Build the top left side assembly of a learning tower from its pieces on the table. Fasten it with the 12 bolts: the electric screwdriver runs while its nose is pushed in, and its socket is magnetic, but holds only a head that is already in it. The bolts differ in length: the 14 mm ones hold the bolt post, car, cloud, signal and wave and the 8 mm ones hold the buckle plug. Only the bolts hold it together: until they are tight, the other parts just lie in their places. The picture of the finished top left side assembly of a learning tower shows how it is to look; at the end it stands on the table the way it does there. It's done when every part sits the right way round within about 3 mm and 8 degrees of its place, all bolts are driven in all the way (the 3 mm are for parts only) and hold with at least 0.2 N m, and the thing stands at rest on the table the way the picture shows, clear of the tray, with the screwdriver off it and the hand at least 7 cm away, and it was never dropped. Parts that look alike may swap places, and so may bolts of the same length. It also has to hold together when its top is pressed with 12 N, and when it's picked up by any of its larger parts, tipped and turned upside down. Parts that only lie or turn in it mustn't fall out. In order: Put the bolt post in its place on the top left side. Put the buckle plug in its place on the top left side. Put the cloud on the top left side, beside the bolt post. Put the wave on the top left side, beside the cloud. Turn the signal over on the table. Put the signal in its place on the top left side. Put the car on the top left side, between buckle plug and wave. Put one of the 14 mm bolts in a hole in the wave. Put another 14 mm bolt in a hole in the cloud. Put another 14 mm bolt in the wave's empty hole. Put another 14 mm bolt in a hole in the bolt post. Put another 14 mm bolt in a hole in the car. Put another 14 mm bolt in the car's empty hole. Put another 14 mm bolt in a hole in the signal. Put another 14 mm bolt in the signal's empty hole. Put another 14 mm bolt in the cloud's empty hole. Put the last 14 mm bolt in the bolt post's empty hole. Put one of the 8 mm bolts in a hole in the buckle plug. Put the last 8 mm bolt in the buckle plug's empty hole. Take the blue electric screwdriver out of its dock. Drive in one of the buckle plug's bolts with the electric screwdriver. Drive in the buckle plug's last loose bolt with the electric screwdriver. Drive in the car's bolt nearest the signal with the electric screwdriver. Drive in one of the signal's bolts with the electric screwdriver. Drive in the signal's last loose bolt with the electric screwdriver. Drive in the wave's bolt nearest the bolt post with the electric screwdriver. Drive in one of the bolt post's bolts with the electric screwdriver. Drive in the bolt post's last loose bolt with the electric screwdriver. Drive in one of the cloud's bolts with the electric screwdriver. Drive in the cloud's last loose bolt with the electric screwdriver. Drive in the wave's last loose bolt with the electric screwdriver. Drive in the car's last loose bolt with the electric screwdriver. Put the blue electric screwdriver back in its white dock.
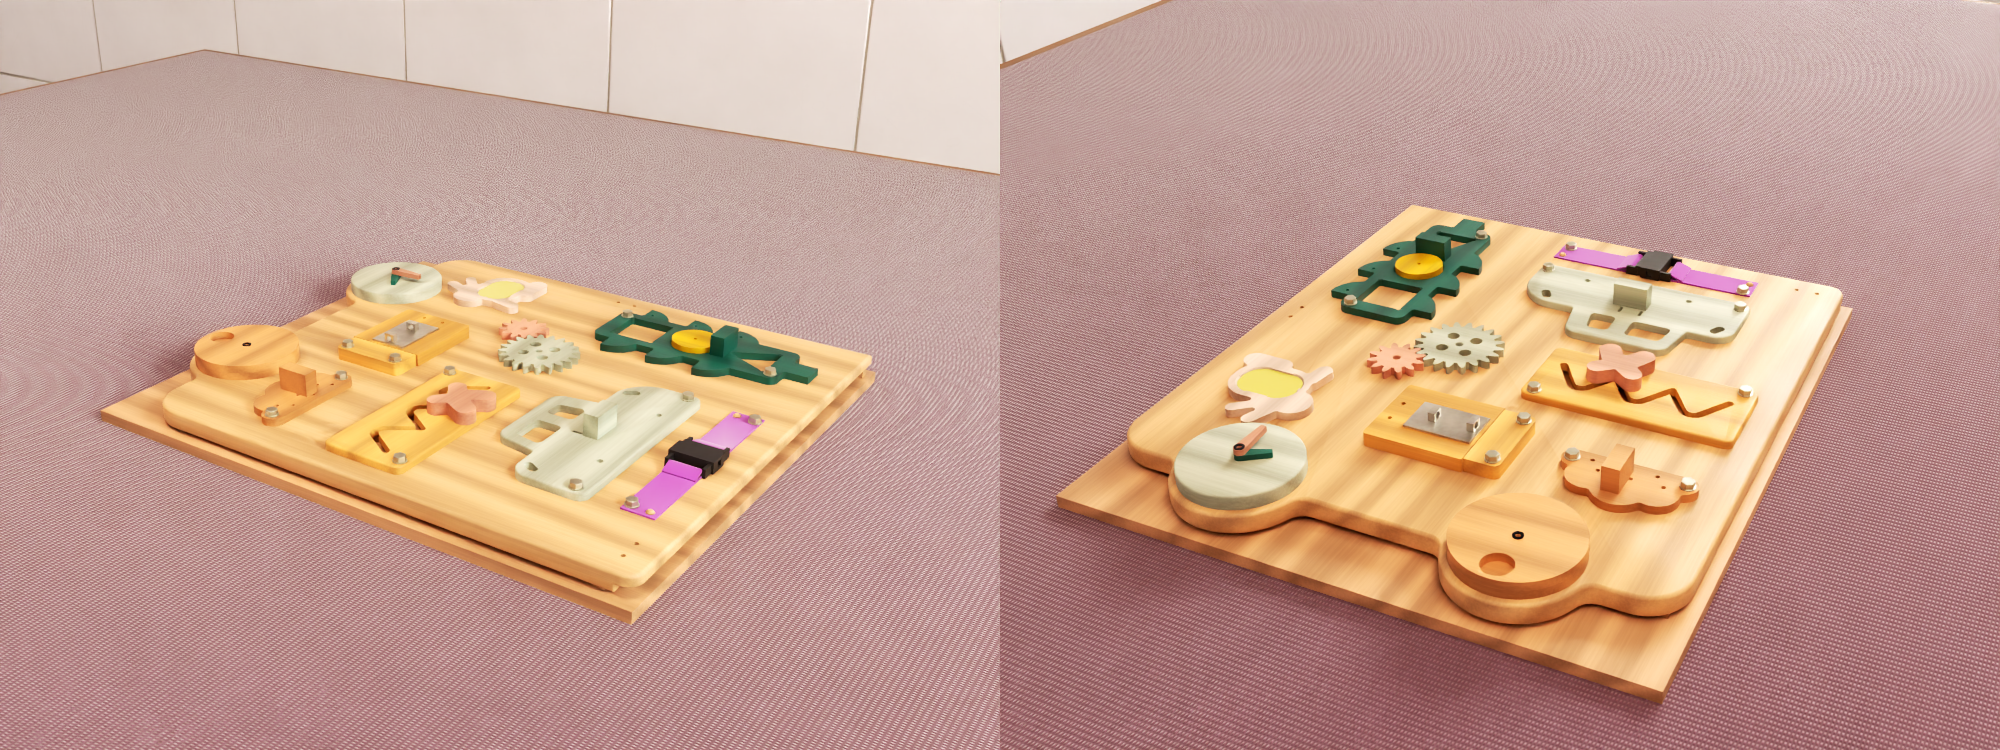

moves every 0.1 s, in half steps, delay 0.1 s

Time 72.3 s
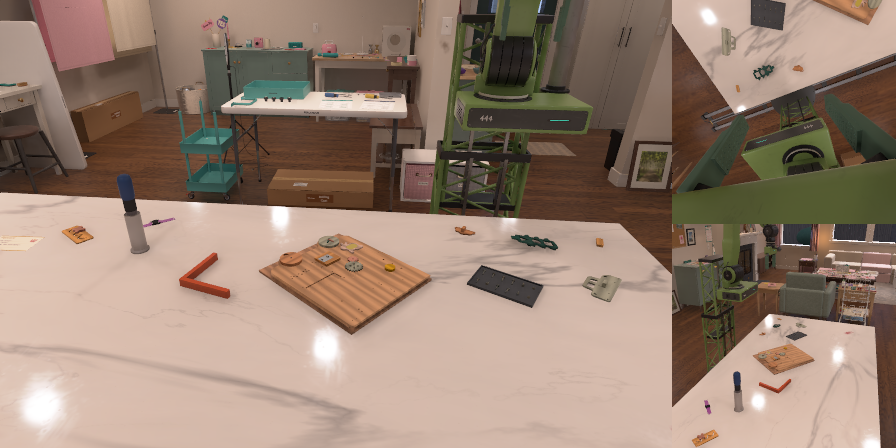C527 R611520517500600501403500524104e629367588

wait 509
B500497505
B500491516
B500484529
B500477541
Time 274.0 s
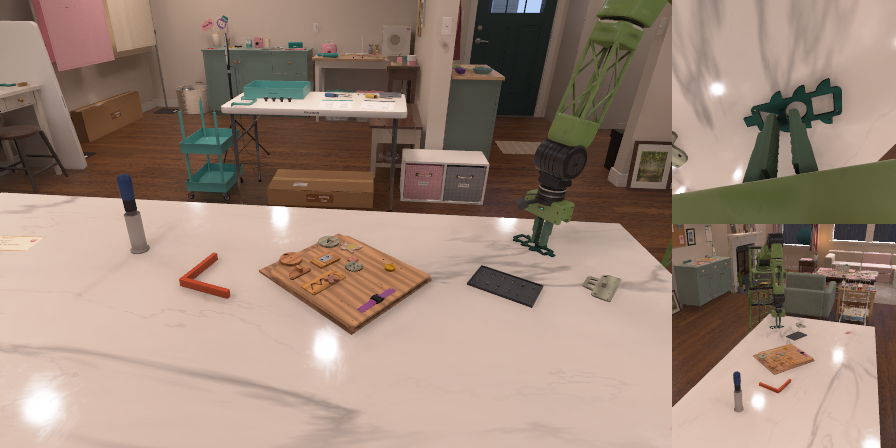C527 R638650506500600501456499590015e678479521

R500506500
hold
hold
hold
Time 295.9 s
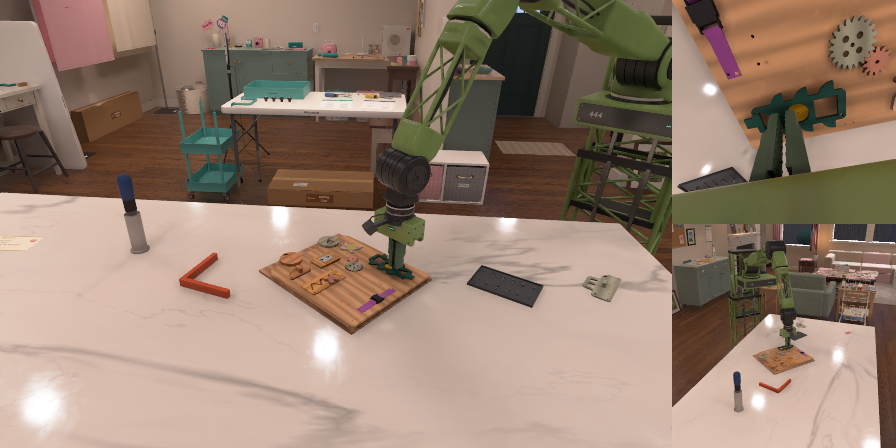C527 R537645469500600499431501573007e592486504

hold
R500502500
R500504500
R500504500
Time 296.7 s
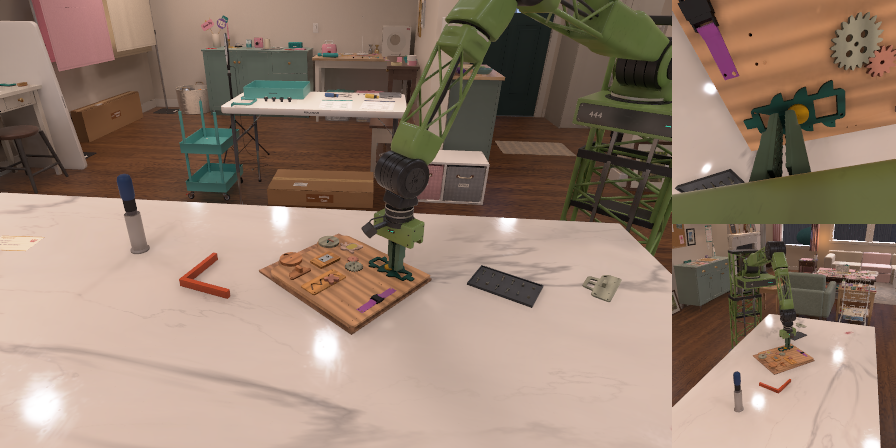C527 R537646469501600499431501572007e592487504

hold
R500504500500500500500
hold
hold
R499506498
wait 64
R500504500
R500500500500500500514
R500500500500500500508
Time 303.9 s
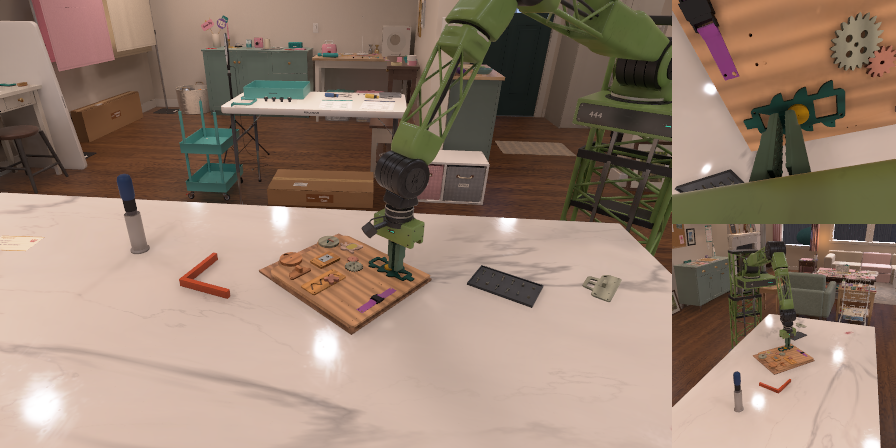C527 R537646469501600499431501572007e592487504

hold
hold
hold
R502492499
R502484499
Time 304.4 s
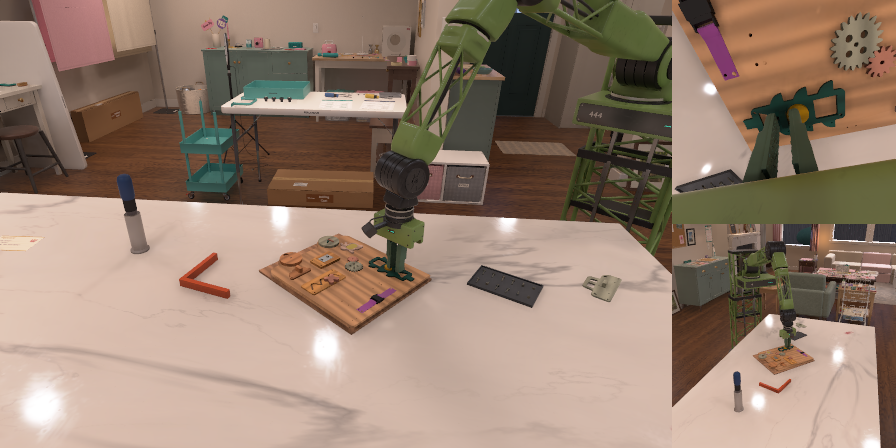C527 R537645469501600499431501572015e592486504

R504470499
R512458499
R528458498
R547466498
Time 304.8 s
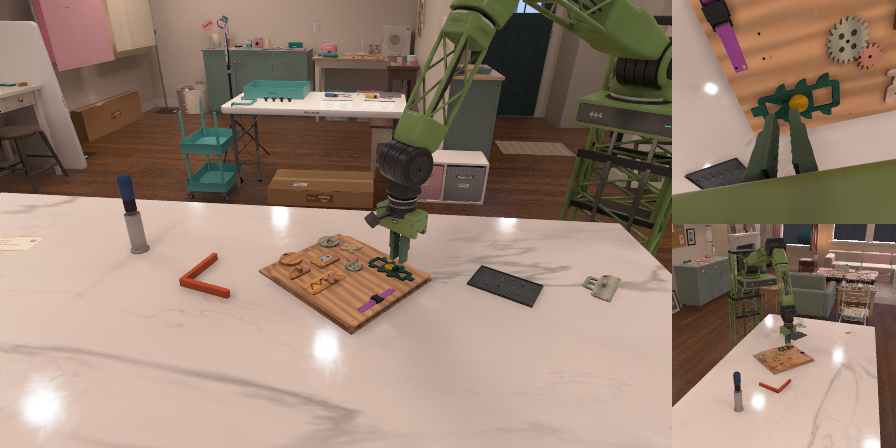C527 R540637469500600499431501572015e595478504

R570480496502502499500
R589490496
R603500496503502498500
R609504497
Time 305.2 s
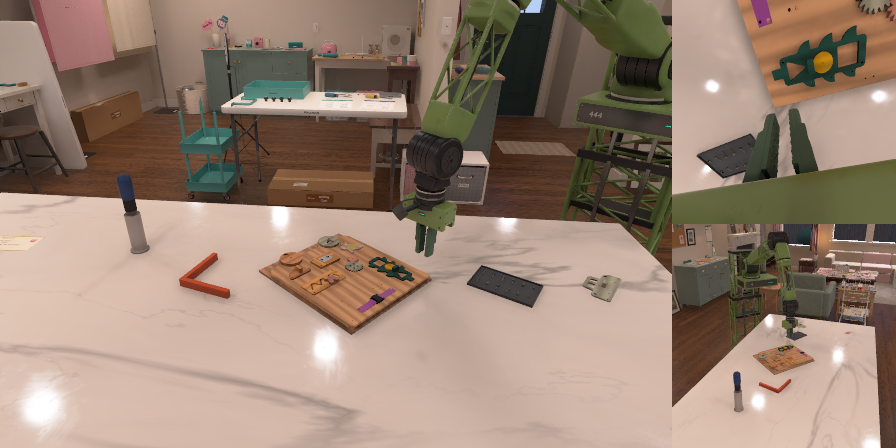C527 R559635468501600500432500573015e603470499

R609506494
R610506491
R609504490502500499500
R608504492
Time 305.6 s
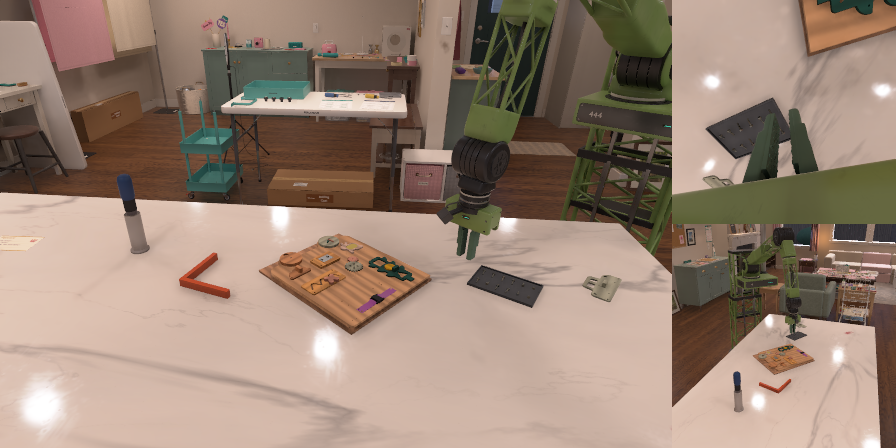C527 R583636466501600501432500573015e613464491

R611506493502500499500
R614506493
R610504491502498499500
R603506491
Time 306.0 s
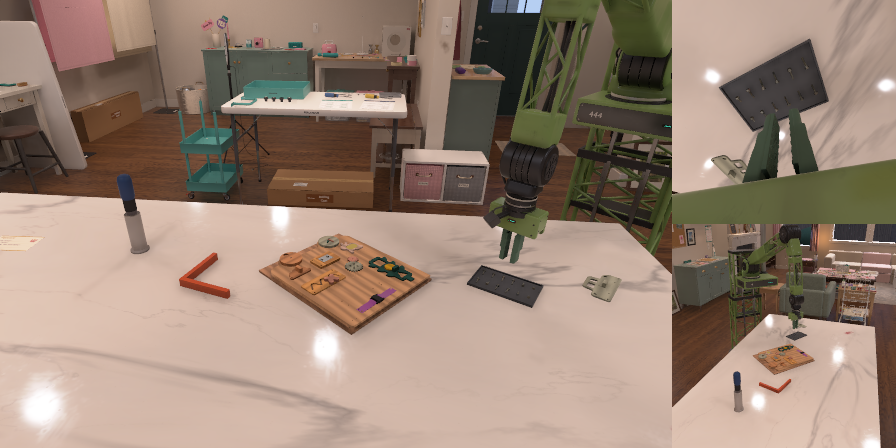C527 R607637465501600502432499573015e624461481

R601508490500496500500
R606508489500496500500
R607504491500496500500
R605502492500494500500
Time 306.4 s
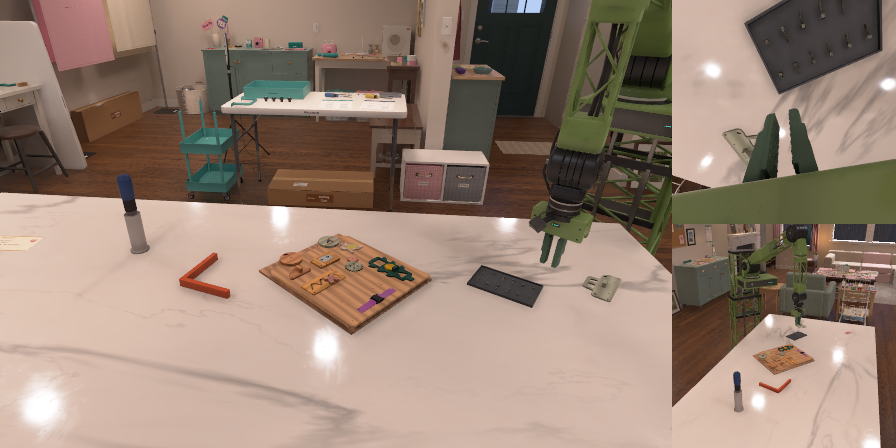C527 R630638462501600501430500571015e637460470

R604506493498494501500
R601514492498494501500
R587522492500494500500
R570528494500496500500
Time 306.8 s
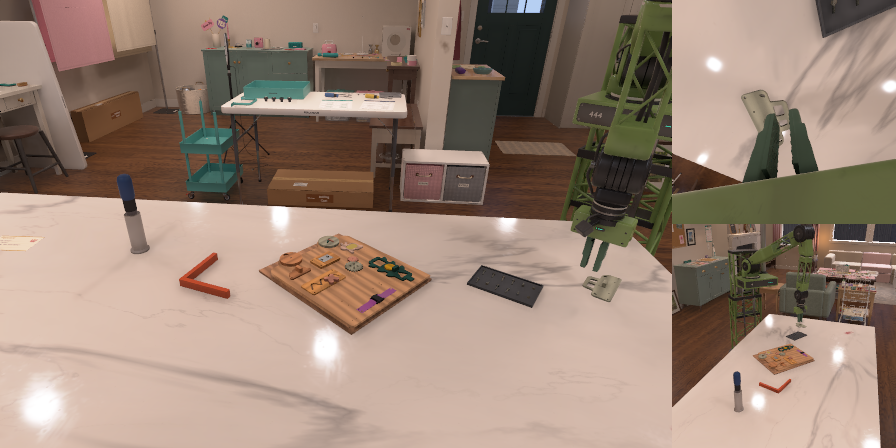C527 R651641460500600501427499568015e651462459

R547526498
R526520499497498499500
R510512501
hold
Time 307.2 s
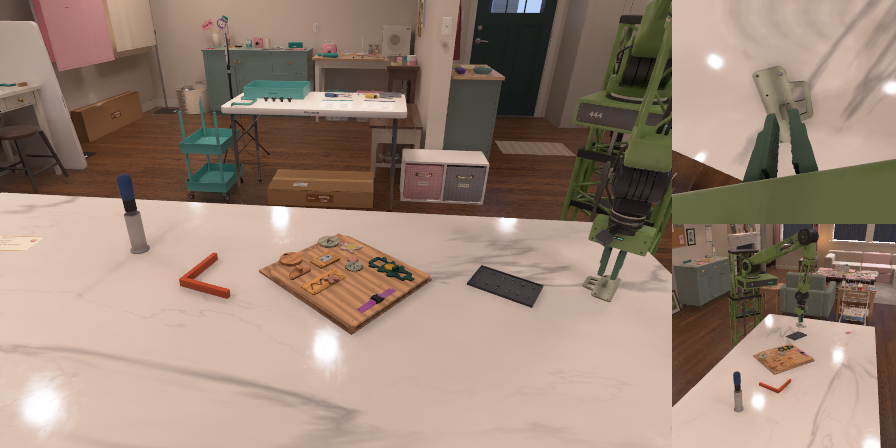C527 R658645460500600499426500567015e654467454

hold
hold
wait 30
R500502500
R501506502
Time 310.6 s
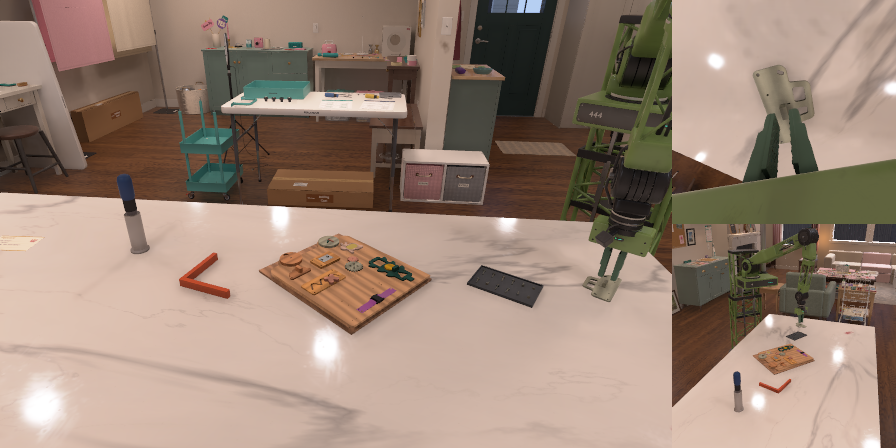C527 R658646460500600499426500567015e654467454

R501512502503500501500
R500520500
R500524500
R500522500
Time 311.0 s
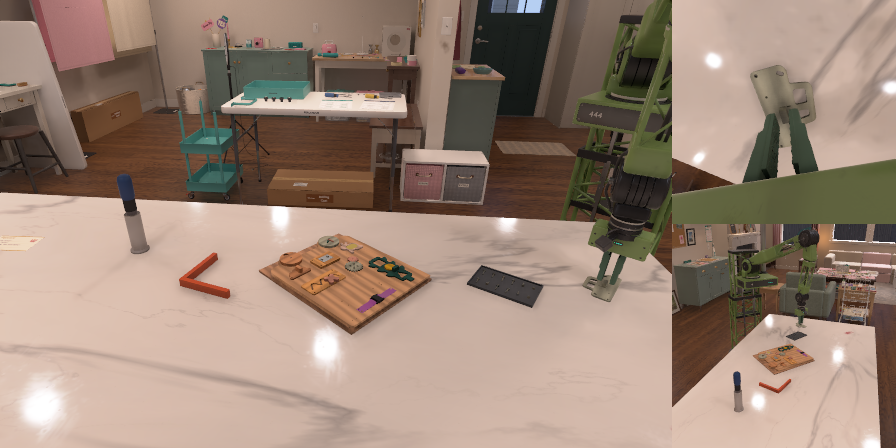C527 R658649460500600501426499567015e654471452

R500512500500500500485
R500504500
hold
hold
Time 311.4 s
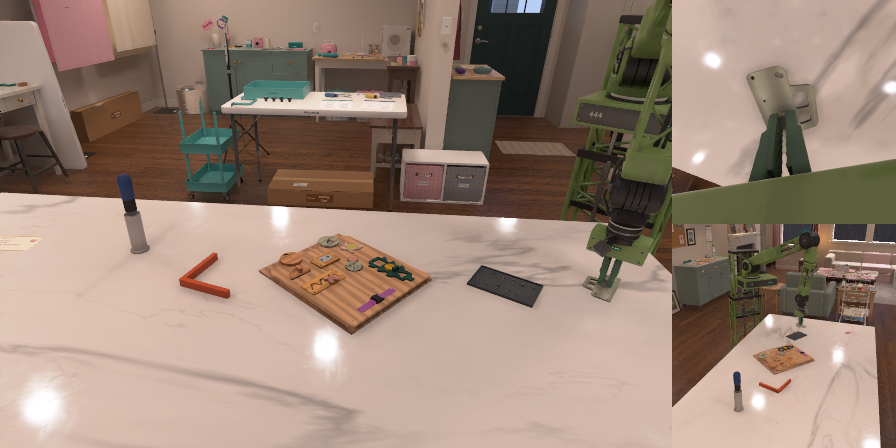C527 R658651460500600501426499567007e654473451

hold
hold
R500502500
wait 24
R500498500
R500490500
R500478500
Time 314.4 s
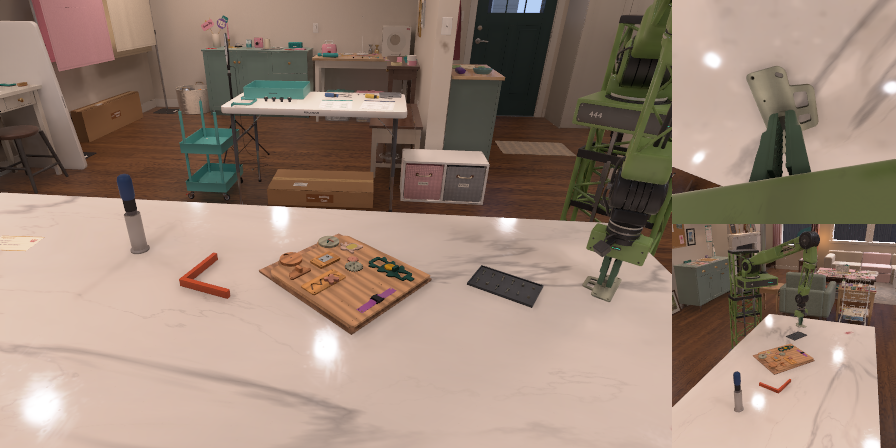C527 R658650460500600501426499567007e654472452

R500460500
R494448499
R483446497502502499500
R467454498
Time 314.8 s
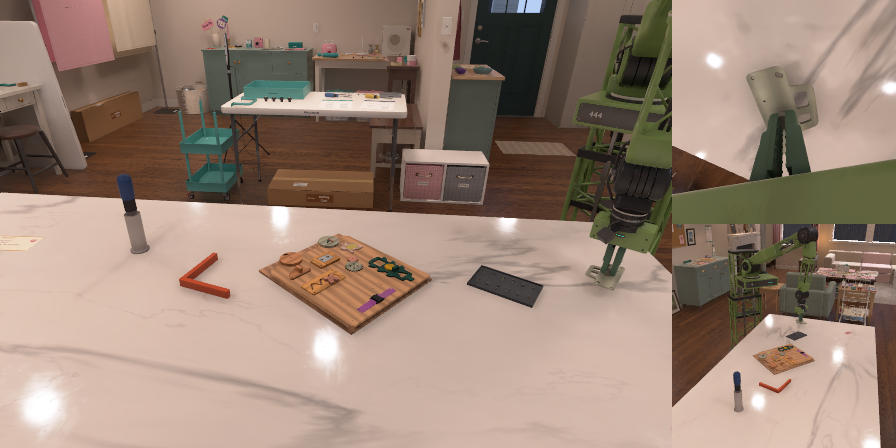C527 R657640460500600501426499567007e655461456

R446470495502504499500
R426486494502506499500
R411498490502506499500
R401502489502506499500
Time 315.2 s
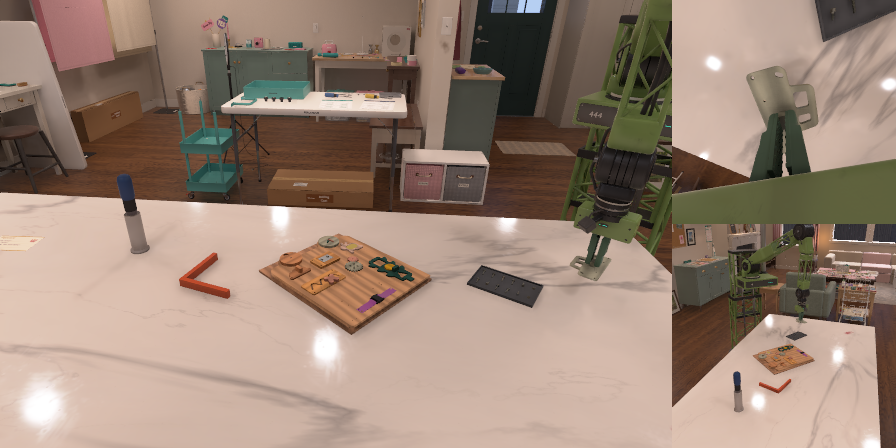C527 R641636458501600502428499570007e646458465

R395504491502506499500
R393504495500504500500
R393502495500504500500
R393500495500504500500
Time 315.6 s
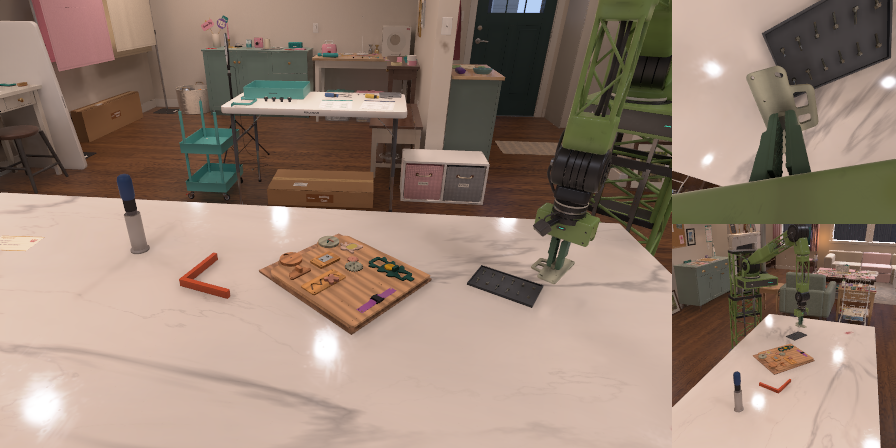C527 R618637457502600503431500572007e632460473

R392500493500504500500
R391500492500502500500
R392500490500502500500
R396502493
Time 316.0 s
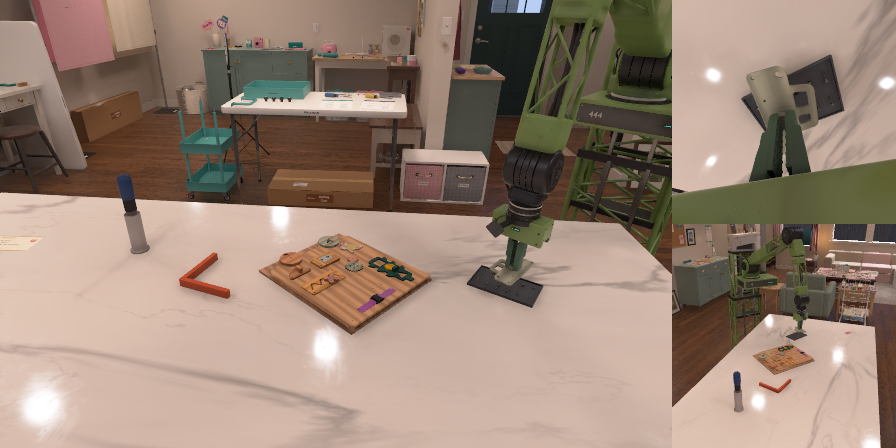C527 R595637455503600503433500574007e621465481

R398504492
R397504490500500500500
R397504490
R398504492498500501500
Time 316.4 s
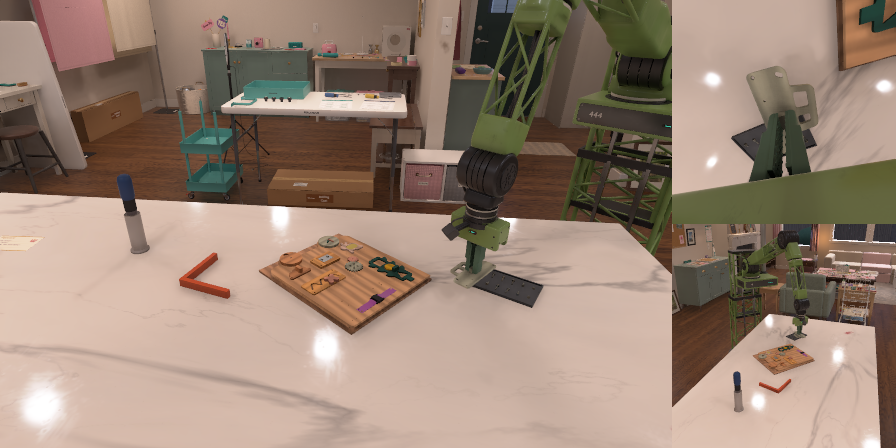C527 R572638454504600503433500574007e611472487

R397504490
R397504490
R397502490
R398498492498498504500
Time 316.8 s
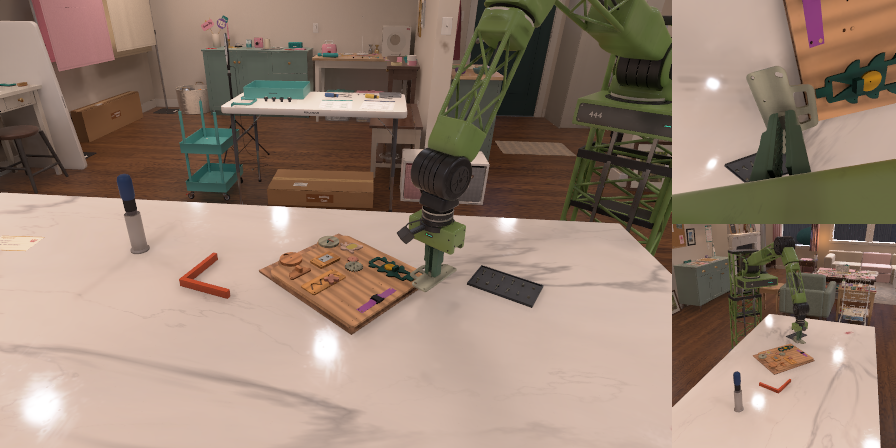C527 R549638452504600503433500574007e602482492

R397500490
R398506489498498504500
R401510492498498504500
R410512495498498504500
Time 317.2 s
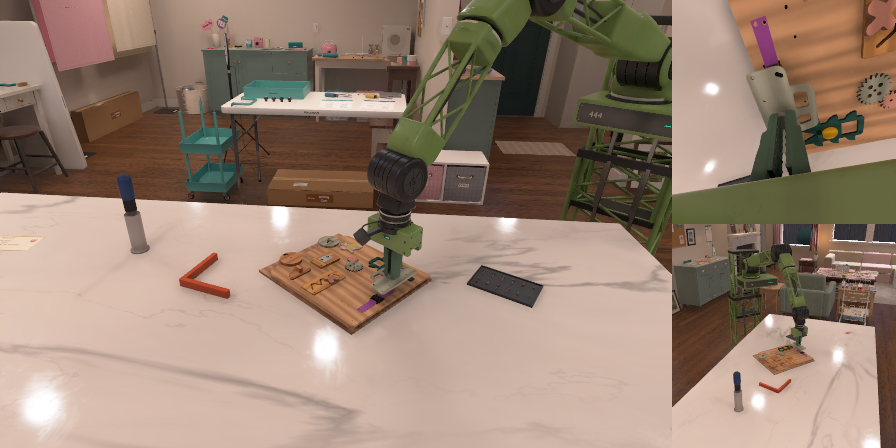C527 R527639450502600502432500573007e595495496

R426522497498498504500
R444532499
R469526501
R488514501
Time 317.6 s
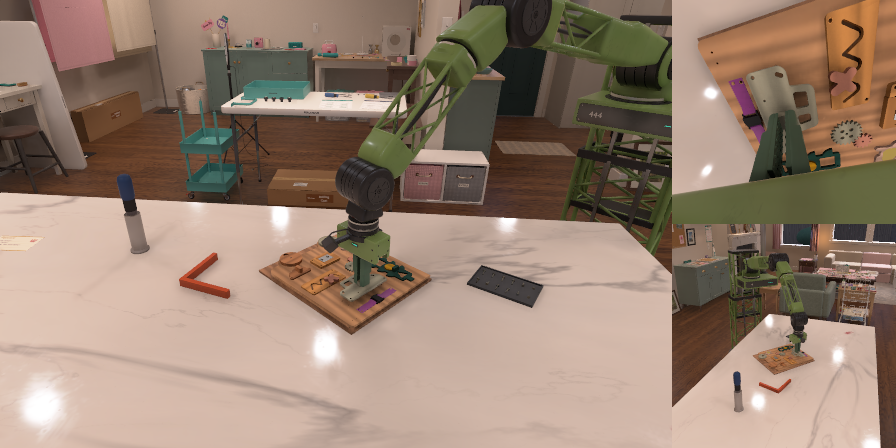C527 R514644450501600501431500572007e590508498

R497506499
R499502498498500501500
R500500500
hold
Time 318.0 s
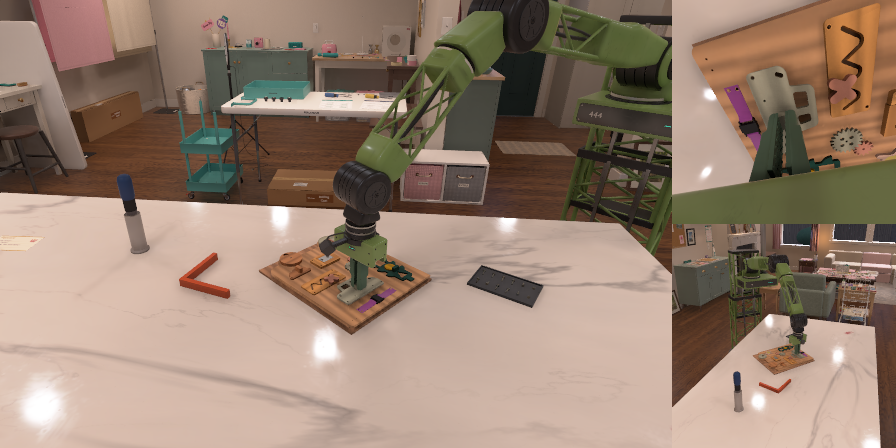C527 R514645450500600500431500572007e589508498

hold
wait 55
R500502500
R501504502
R501506502
